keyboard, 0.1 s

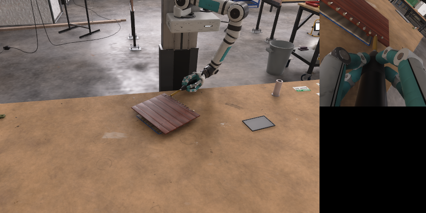R 172 808 1424, -76 21 -62, -55 30 78, 27, tips 0 -20 146, 21 -7 147, 13 18 146, -13 18 146, -20 -6 146. Base. Camera 864, 0 56 83, 100 0 0

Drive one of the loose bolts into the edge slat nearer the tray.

> a1 s1 x15
